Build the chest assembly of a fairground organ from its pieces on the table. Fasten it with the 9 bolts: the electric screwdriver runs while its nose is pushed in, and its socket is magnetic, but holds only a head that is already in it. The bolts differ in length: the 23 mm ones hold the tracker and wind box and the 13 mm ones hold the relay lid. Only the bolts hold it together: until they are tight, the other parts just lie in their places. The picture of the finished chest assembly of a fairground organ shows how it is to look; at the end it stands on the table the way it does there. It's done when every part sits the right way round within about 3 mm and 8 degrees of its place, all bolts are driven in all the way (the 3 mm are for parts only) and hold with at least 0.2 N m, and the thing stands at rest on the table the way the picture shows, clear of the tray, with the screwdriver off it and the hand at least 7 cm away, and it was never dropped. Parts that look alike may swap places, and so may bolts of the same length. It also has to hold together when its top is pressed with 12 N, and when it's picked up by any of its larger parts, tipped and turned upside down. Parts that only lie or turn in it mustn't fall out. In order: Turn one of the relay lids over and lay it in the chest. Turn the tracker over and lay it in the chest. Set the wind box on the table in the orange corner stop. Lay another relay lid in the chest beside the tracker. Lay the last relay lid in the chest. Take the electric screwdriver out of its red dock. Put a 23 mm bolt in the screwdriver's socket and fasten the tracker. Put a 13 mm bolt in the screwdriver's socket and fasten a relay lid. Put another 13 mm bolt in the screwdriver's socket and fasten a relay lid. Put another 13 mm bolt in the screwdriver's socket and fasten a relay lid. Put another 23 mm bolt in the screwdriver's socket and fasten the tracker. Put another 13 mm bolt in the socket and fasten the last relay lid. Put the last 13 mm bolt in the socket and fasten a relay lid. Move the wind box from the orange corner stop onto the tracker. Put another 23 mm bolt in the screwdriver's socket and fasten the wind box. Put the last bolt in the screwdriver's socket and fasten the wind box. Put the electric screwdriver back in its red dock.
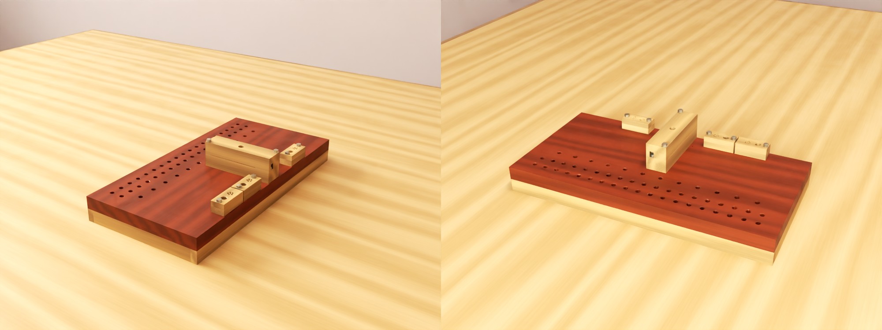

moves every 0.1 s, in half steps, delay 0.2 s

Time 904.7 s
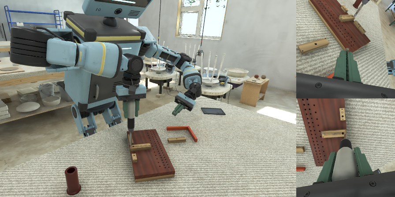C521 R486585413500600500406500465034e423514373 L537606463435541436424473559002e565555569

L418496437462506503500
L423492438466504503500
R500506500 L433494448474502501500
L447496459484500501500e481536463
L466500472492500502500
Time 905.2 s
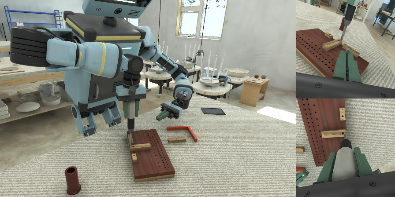C521 R486585413500600500406500465034e423514373 L515604445430514430429494570002e558574557

R500506500 L480502483
L490502492
hold
L500500500
R500506500
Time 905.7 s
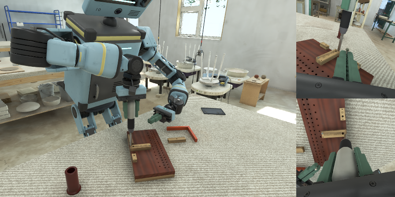C521 R486585413500600500406500465034e423514373 L506604438429508430429499571002e555580550

hold
hold
R500506500
hold
R500508500
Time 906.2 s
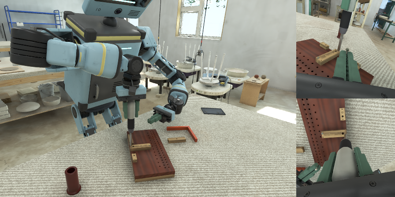C521 R486585413500600500406500465034e423514373 L506604438429508430429499571002e555579550

hold
hold
hold
hold
hold
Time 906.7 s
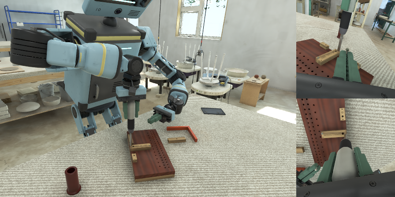C521 R486586413500600500406500465034e423514373 L506604438429508430429499571002e555579550

R500506500
hold
R500506498
hold
R500506500
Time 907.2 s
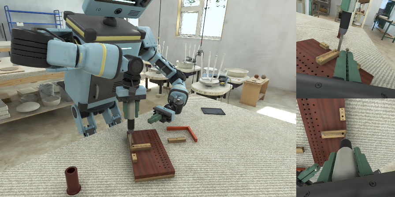C521 R486586413500600500406500465034e423514373 L506604438429508430429499571002e555579550

hold
hold
R500506500
hold
hold
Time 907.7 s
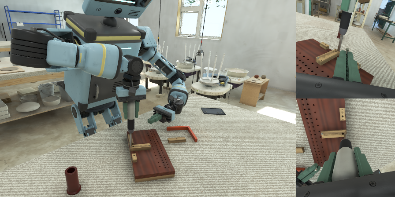C521 R486586413500600500406500465034e423514373 L506604438429508430429499571002e555579550

hold
hold
hold
hold
hold
